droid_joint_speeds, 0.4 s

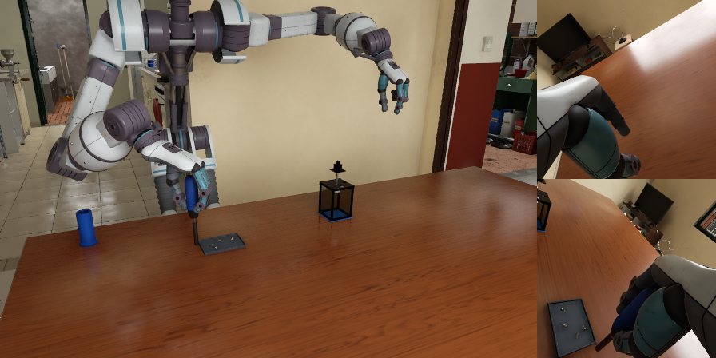R joints 43 26 -19 107 49 -74 -17, 708 -123 142, 10 12 -99, 69 70 16, 23, tips 21 34 153, 34 78 155, 9 77 155. L joints 90 111 -81 118 76 -44 27, 477 648 294, 0 0 -100, -98 -18 0, 19, tips 21 -31 153, 23 -85 155, 8 -54 93. Torso joints 502. Base. Camera 1620 -302 522, -87 36 -33, 39 92 0

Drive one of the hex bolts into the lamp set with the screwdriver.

[-0.02, -0.01, -0.03, -0.04, -0.03, 0.05, -0.03, 0.93, 0.000, 0.000, 0.000, 0.000, 0.000, 0.000, 0.000, 0.000, 0.000, 0.00, 0.00, 0.00, 0.00, 0.00, 0.00, 0.00, 0.85, 0.000, 0.000, 0.000, 0.000, 0.000, 0.000, 0.000, 0.000, 0.000, 0.000, 0.000, 0.000, 0.000]
